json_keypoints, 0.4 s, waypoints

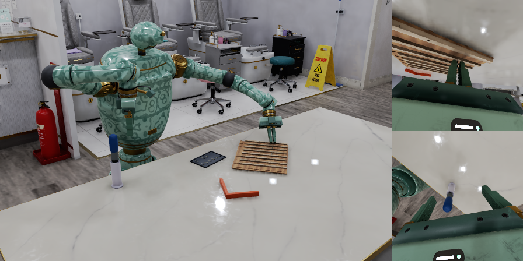R 465 -361 281, 0 0 -100, 76 -65 0, 110. L 635 375 38, 49 -44 -75, 70 71 3, 6. Base. Camera 1573 -1184 816, -63 68 -38, 73 68 0
{"right": {"points": [465.6, -361.1, 401.3, 415.5, -319.2, 281.6, 514.6, -403.0, 281.1]}, "left": {"points": [576.8, 428.2, 128.6, 644.5, 384.2, 38.9, 626.2, 365.6, 38.0]}, "base": [0.0, 0.0, 0.000]}

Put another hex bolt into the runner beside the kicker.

{"right": {"points": [465.9, -360.4, 401.5, 416.4, -318.5, 281.5, 514.6, -403.3, 281.5]}, "left": {"points": [577.9, 427.6, 124.6, 643.5, 381.6, 34.7, 629.5, 367.2, 34.0]}}
